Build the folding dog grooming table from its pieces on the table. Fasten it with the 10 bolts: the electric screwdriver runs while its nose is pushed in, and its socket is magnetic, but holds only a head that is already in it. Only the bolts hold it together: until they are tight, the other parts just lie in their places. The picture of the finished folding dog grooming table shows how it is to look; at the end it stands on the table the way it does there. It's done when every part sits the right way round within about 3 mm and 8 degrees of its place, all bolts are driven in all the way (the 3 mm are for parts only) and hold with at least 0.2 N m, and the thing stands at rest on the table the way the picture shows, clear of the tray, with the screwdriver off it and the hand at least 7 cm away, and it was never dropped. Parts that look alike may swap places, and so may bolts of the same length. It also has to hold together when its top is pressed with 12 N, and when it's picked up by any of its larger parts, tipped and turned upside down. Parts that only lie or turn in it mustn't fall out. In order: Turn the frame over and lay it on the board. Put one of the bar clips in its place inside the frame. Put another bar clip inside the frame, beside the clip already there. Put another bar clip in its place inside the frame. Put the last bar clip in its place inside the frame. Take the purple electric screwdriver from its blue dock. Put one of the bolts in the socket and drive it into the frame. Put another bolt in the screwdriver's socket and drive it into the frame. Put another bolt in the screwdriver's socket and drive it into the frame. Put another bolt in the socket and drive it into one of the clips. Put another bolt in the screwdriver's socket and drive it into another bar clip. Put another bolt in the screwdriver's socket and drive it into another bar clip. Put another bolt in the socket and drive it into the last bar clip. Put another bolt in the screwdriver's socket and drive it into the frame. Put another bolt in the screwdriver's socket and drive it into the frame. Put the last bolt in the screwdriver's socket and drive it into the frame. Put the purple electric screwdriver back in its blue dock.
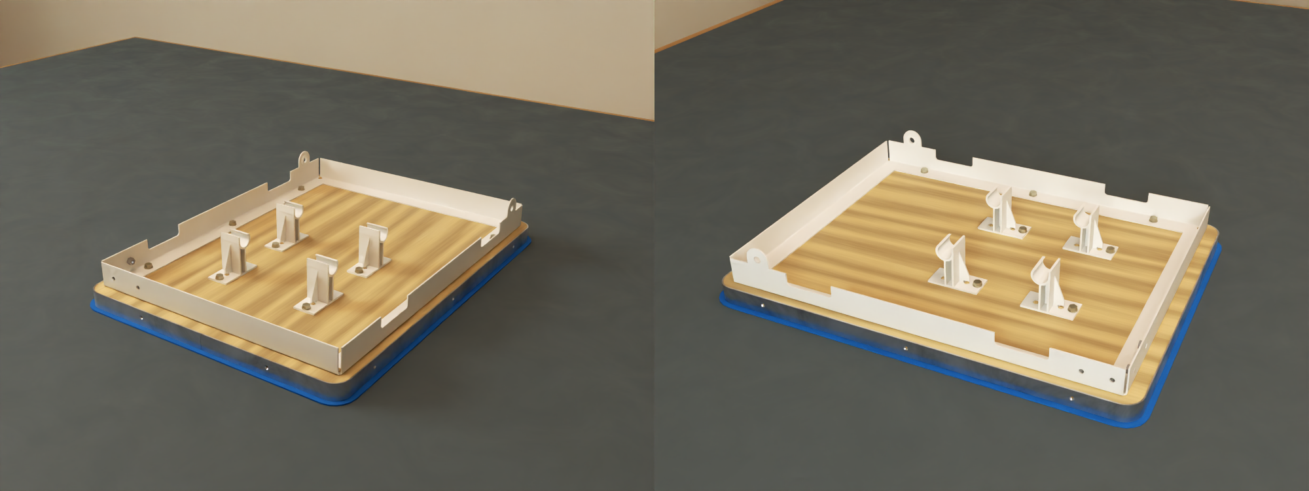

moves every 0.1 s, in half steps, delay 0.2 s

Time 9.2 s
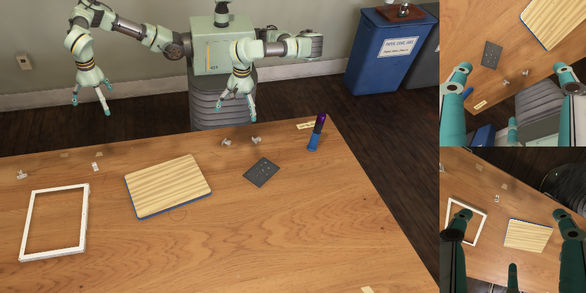C546 R386702499500600500599500514142t500418647i571541647m429541647e376649568 L519705497500600500401500486142t500582647i571459647m429459647e582658527

R502496504 L502498504
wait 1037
R500498504
R496500506497502499500
R491500510497504497500
R486502513496508495500
R483504516498508495500
R479508518495510493500
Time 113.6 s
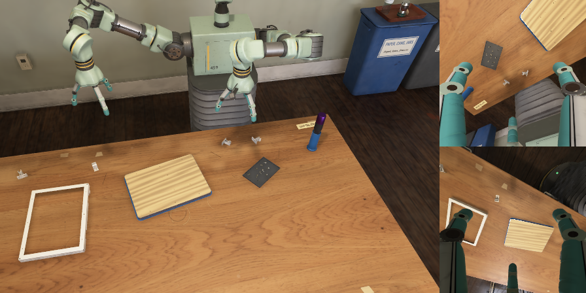C546 R385702499501600499599499513142t500418647i571541647m429541647e375650569 L519705497500600500401500486142t500582647i571459647m429459647e582658527

R478510519494510492500e481524521
R478514520493512490500
R478518520495512489500
R480524520494512487500
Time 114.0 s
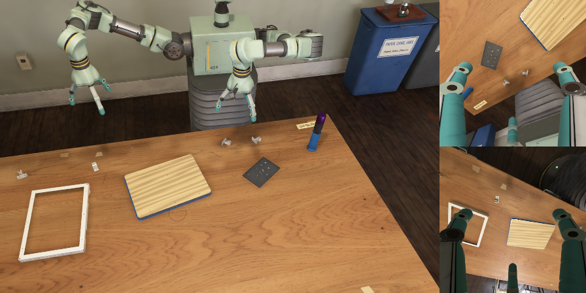C546 R382704502506600496600495507142t500418647i571541647m429541647e371654573 L519705497500600500401500486142t500582647i571459647m429459647e582658527

R481528517494512485500
R485532515493512484500
R491536510493512484500
R499538507495510483500
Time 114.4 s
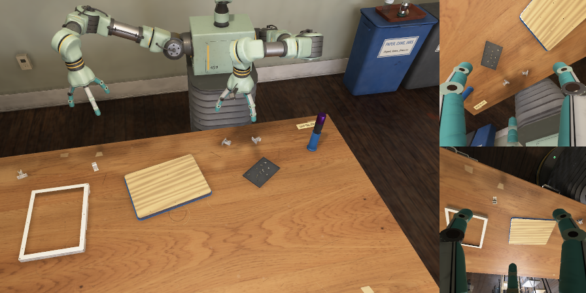C546 R378709504514599492599486500142t500418647i571541647m429541647e367661578 L519705497500600500401500486142t500582647i571459647m429459647e582658527

R507542501494508481500
R515542495494506481500e481568497
R525542487493504479500e484576488
R536540478494502481500e488578477
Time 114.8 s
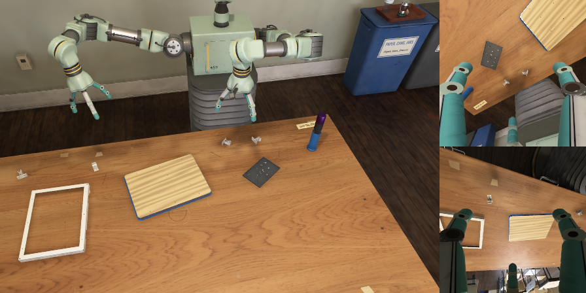C546 R378716504524596487597475495142t500418647i571541647m429541647e363672581 L519705497500600500401500486142t500582647i571459647m429459647e582658527

R544538472494498481500e493576468
R555534467495496483500
R565528463495494483500
R576524458497492484500e505564441
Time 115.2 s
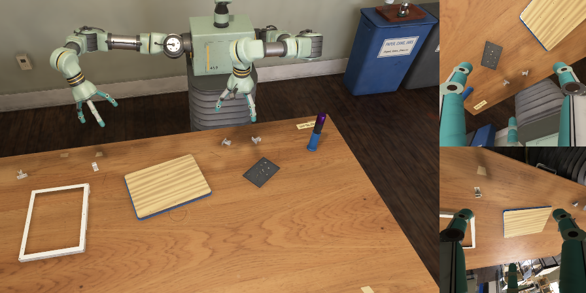C546 R384723500535592483593463495142t500418647i571541647m429541647e360684579 L519705497500600500401500486142t500582647i571459647m429459647e582658527

R583520455498490486500e509558431
R590516456500488489500e515548424
R595512458503486492500e521532423 Le497502497
R599508463505484496500
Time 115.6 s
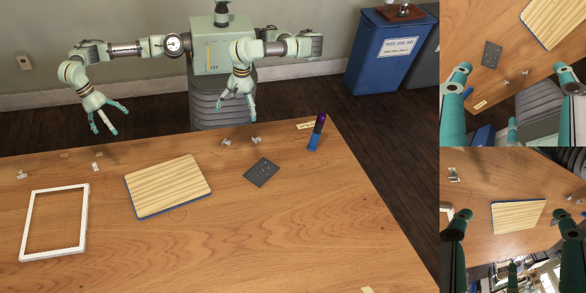C546 R397728492545588484589455500142t500418647i571541647m429541647e361695570 L519705497500600500401500486142t500582647i571459647m429459647e582658527

R604502468506484499500e531510412
R612488466508482503500e536490403 Le493502503
R603488472508484509500e538476411
R590492480507484512500e539474420
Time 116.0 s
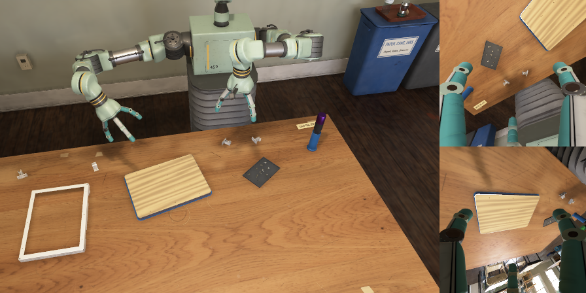C546 R413730486548587491588453507142t500418647i571541647m429541647e365700558 L519705497500600500401500486142t500582647i571459647m429459647e582658527

R583480485507486516500e541462425 Le495502502
R572480490504488518500e541454434
R562480492503490521500e540452441
R554474494503492521500e540446447
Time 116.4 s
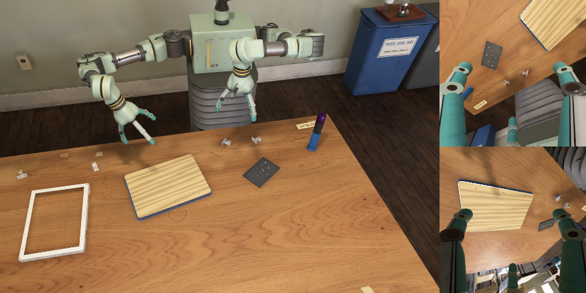C546 R429728483542591499590459513142t500418647i571541647m429541647e371695544 L519705497500600500401500486142t500582647i571459647m429459647e582657526

R546472495502494523500e541440454
R537478499502496525500e540440463
R527476501500498526500e537440471
R519474503500500524500
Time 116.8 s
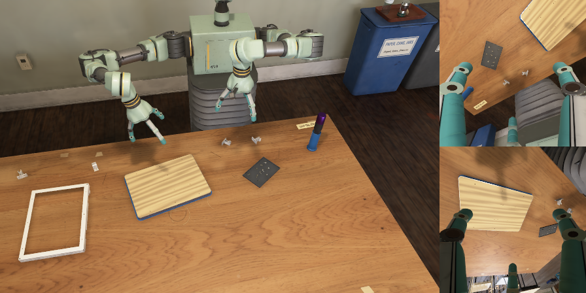C546 R437725481529596502594471517142t500418647i571541647m429541647e378686535 L519705497500600500401500486142t500582647i571459647m429459647e582657527

R512474503499500522500e531444482
R508478503499502522500
R505478502498502521500e528448490
R501480502497504519500
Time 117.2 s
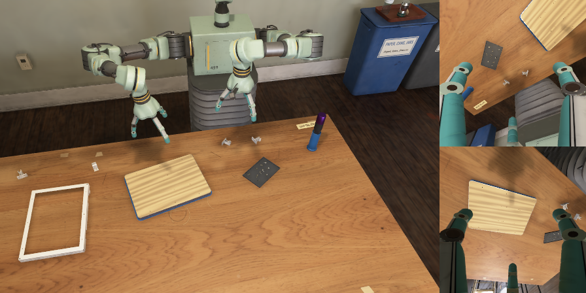C546 R440721481515599502597485517142t500418647i571541647m429541647e383676531 L519705497500600500401500486142t500582647i571459647m429459647e582658527

R499480503498504516500e523458497
R498484505499504513500
R500486504498502510500
R500490504499502507500
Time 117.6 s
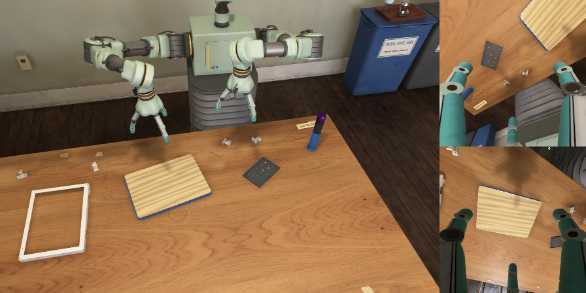C546 R440718481504600501599496515142t500418647i571541647m429541647e387668530 L519705497500600500401500486142t500582647i571459647m429459647e582658527

R501492502
hold
hold
hold
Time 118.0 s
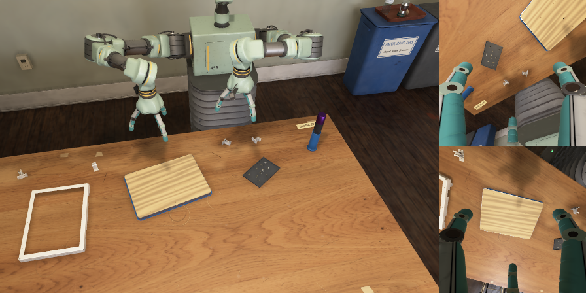C546 R439717481500600500599500514142t500418647i571541647m429541647e389665531 L519705497500600500401500486142t500582647i571459647m429459647e582658527

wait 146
B500498500
B499492499
B499483498
B498474497
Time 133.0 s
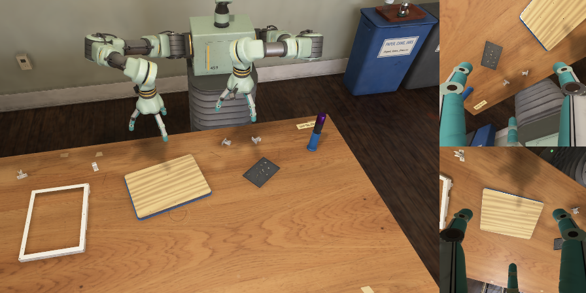C546 R439717481500600500599500514142t500418647i571541647m429541647e389665530 L519705497500600500401500486142t500582647i571459647m429459647e581658527

B498465496
B497458495
B496451494
B495446494
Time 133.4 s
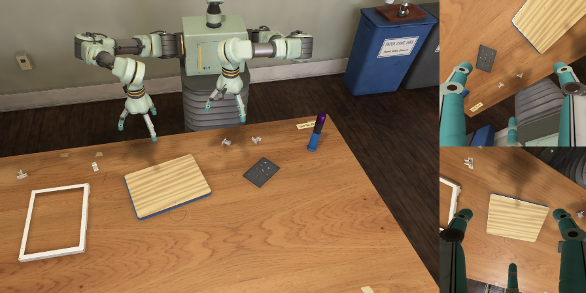C546 R427717481500600500599500513142t500418647i571541647m429541647e379665531 L507705496500600500401500487142t500582647i571459647m429459647e571658526

B495441493
B496437493
R499498503 B495434492
L500498500 B495433492
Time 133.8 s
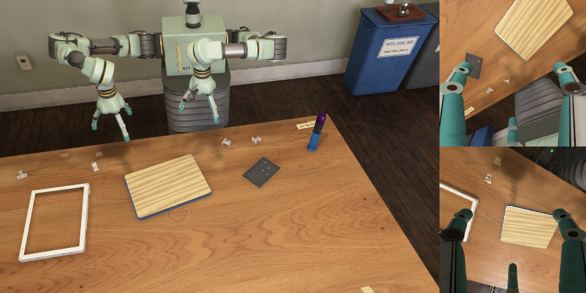C546 R401717481500600500599500511142t500418647i571541647m429541647e356665532 L482705494500600500401500489142t500582647i571459647m429459647e548658523

B495433492
B495434492
B495436492
B495440493
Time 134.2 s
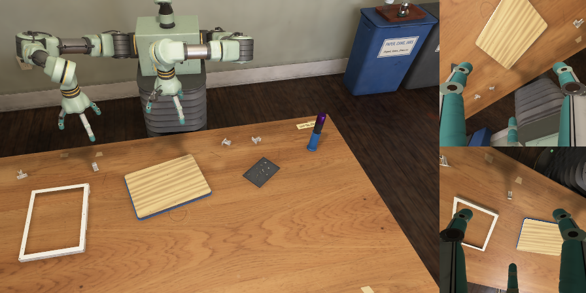C546 R370717481500600500600500509142t500418647i571541647m429541647e327665533 L451705493500600500400500491142t500582647i571459647m429459647e519658520

B496445494
B496450494
B497456495
B497464496
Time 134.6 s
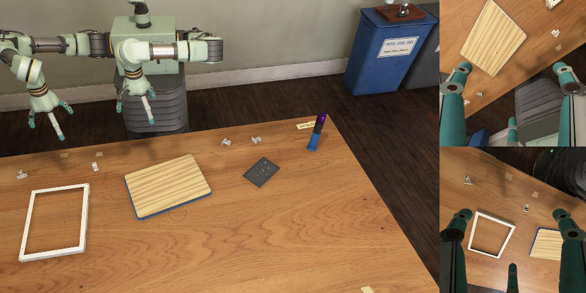C546 R344717483500600500600500507142t500418647i571541647m429541647e301665535 L425705492501600500400501493142t500582647i571459647m429459647e493658519

B498472497
B498480497
B499489499
hold
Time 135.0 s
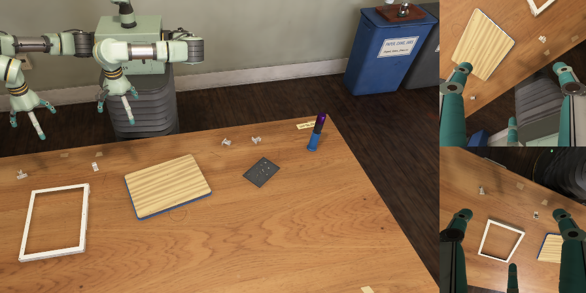C546 R328717483500600500600500506142t500418647i571541647m429541647e284665536 L410705492501600500400501494142t500582647i571459647m429459647e476658518

hold
hold
hold
hold
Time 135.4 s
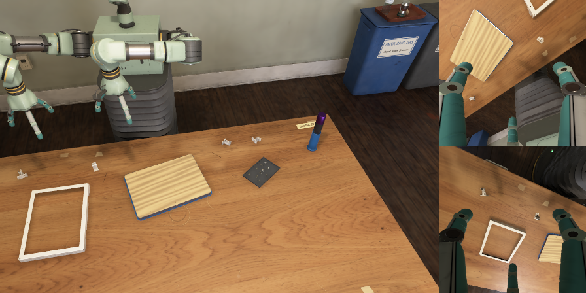C546 R328717484500600500600500506142t500418647i571541647m429541647e281665536 L409705492500600500400500494142t500582647i571459647m429459647e473658518

hold
hold
hold
hold
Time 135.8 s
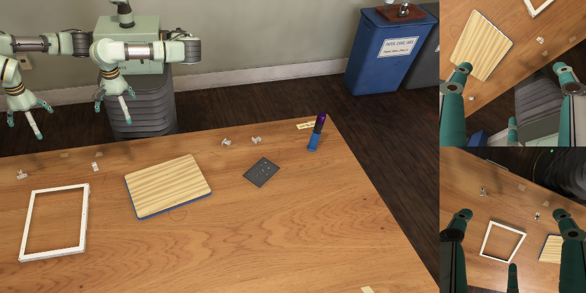C546 R327717484500600500600500506142t500418647i571541647m429541647e281665537 L408705492500600500400500494142t500582647i571459647m429459647e473658518

hold
hold
hold
hold
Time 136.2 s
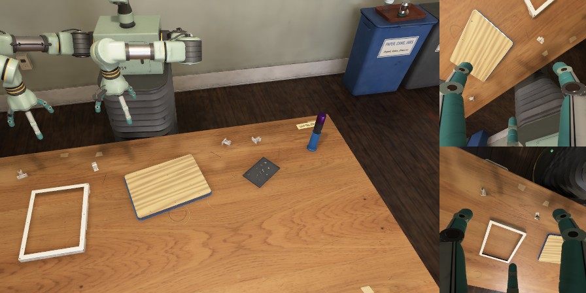C546 R327717484500600500600500506142t500418647i571541647m429541647e281665537 L408705492500600500400500494142t500582647i571459647m429459647e473658518

hold
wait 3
R503498501t500501500i499500500m501500500 L503498503
R504504498500494500500t500505502i493496503m507496503 L512502501
R507512495503486501500t500512504i485491505m515491505 L523508503
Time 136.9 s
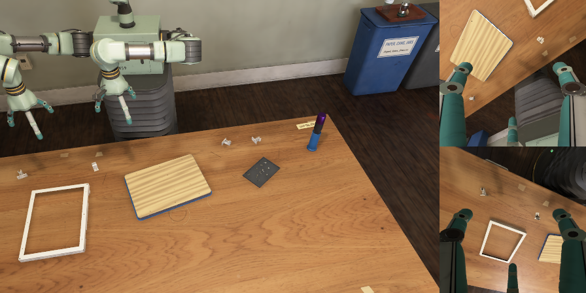C546 R327717484500600500600500506142t500418647i571541647m429541647e281665537 L408705492500600500400500494142t500582647i571459647m429459647e473658518

R510526487504470500500t500522505i471483506m529483506 L545518502
R513540479507454501500t500524503i469482503m531482503 L564528502
R519556468511436500500t500525501i467481498m533481498 L588542501
R522566460513422499500t500518498i477487495m523487495 L604550502
